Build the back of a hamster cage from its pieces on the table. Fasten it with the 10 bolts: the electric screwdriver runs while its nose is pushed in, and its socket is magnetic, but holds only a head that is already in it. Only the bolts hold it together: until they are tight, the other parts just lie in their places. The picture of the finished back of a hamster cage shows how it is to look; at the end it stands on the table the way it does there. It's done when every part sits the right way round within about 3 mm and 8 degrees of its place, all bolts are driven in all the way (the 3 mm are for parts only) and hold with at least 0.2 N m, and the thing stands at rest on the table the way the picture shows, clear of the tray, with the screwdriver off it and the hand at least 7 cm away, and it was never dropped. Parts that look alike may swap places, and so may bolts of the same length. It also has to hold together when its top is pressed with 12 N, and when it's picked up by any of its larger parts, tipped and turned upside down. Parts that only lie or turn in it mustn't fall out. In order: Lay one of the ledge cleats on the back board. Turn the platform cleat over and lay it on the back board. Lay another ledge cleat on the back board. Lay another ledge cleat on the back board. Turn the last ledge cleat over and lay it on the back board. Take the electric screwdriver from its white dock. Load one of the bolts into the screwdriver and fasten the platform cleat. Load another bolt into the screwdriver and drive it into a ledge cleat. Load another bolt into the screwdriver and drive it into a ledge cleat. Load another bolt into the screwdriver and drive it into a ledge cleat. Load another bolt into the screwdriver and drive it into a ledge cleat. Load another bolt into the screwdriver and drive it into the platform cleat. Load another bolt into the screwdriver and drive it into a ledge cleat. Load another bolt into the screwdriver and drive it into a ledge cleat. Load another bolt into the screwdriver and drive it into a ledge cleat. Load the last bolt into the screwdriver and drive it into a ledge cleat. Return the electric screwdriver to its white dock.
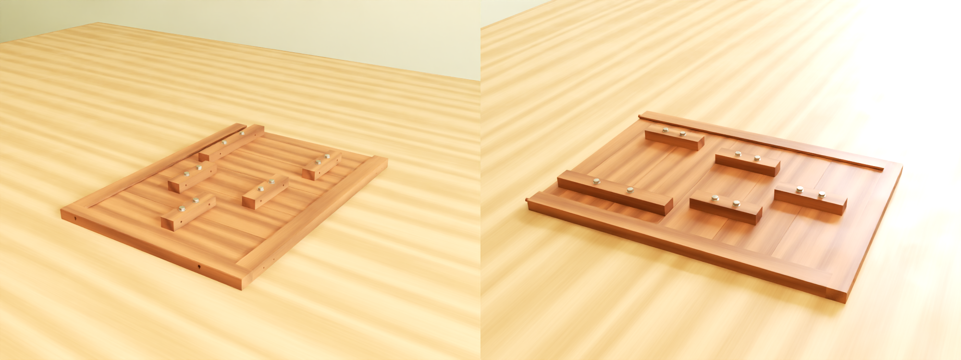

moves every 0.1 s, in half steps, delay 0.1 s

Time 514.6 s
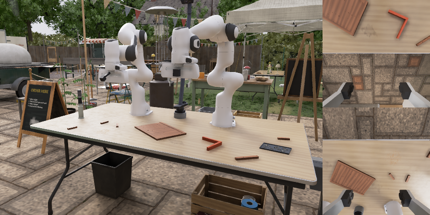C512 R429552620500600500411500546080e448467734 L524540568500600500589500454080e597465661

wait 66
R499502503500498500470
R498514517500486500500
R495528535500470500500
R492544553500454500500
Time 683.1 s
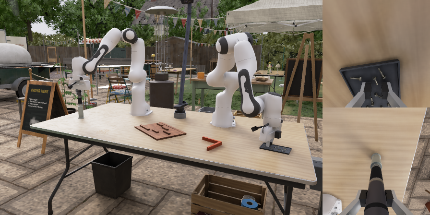C512 R340578734500600500411500546030e436463759 L652624573500600500573500569017e610483627

L498504501
L500506500
hold
hold
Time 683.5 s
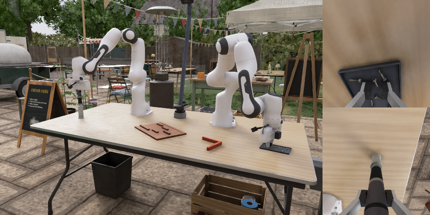C512 R340578734500600500411500546030e436463759 L652625573500600500573500569017e610483627

hold
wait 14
L500500500500500500483
hold
hold
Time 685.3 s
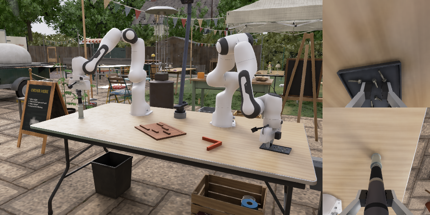C512 R340578734500600500411500546030e436463759 L652625573500600500573500569009e610483626

hold
L500496500
L500488500
L500480500
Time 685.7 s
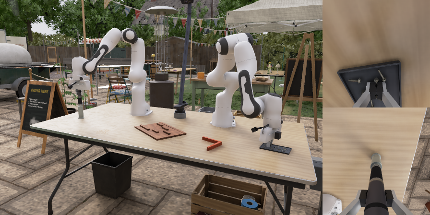C512 R340578734500600500411500546030e436463759 L652624573500600500573500569002e610483627

L500476500
L502480499
L500490500
hold
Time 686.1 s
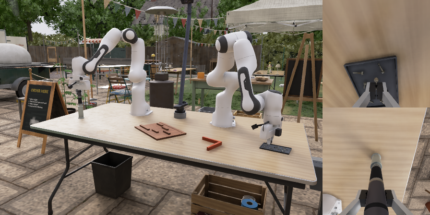C512 R340578734500600500411500546030e436463759 L652620573500600500573500569002e610480630

hold
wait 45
Re498500508
hold
hold
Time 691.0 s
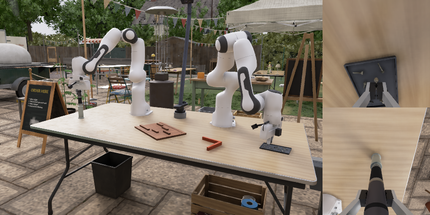C512 R340578734500600500411500546030e436463760 L652620573500600500573500569002e610480630

hold
hold
hold
Re498500508
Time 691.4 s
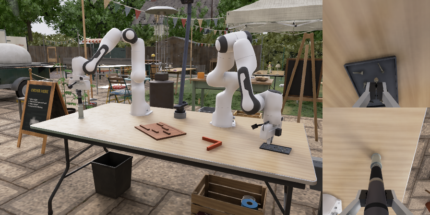C512 R340578734500600500411500546030e436463760 L652620573500600500573500569002e610480630

hold
R500498500 L500498500
R500480500e508498518 L489488504502500503500
R500452500 L471474510506498510500
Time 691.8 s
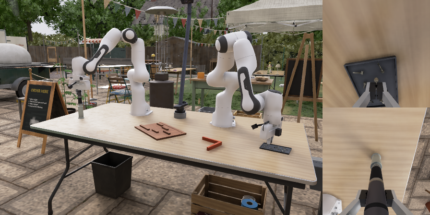C512 R340578734500600499411500546030e436463762 L652620573500600500573500569002e610480631

R497424499 L444468519511496519500
R497408499 L419472531515494526500
R498402501 L403478536518492531500
R500400500 L400482535520492535500
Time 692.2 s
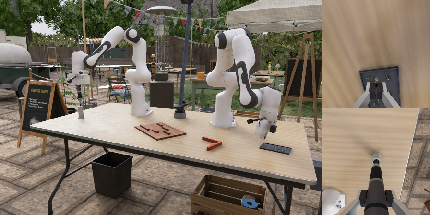C512 R340563734500600499411500546030e444461771 L638614578485599507570505572002e610473639

R511408491 L400482535523492535500
R530420480 L398480536523492535500
R554444462501502502500 L397480537522494534500
R576468447500504500500 L396482535522494534500
